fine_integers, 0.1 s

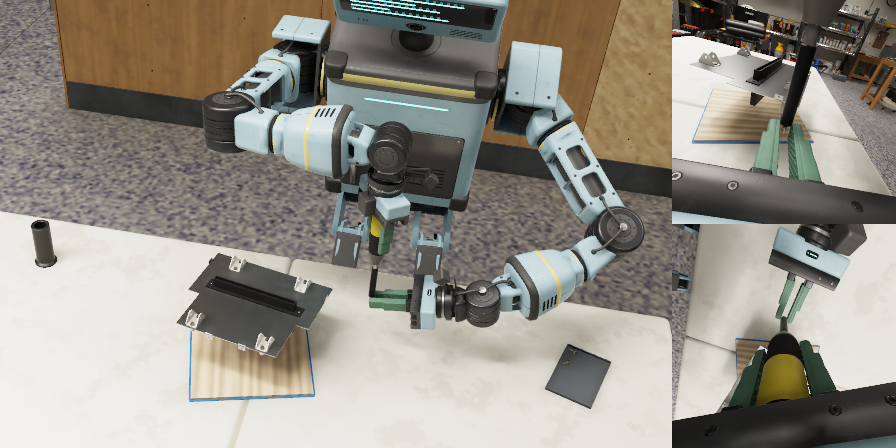R 434 -9 287, 0 0 -100, 82 57 -1, 35. L 432 1 139, 0 -99 -16, -100 0 1, 11. Base. Camera 1718 47 1291, -79 -9 -60, -16 98 7
43355,-851,28687,-14626,-27766,69,3524,43208,133,13903,13276,-13185,11256,1132,0,0,0

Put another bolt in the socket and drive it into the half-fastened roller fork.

43238,-1001,29535,-14642,-27773,49,2526,43186,153,13834,13282,-13178,11259,968,0,-21,0
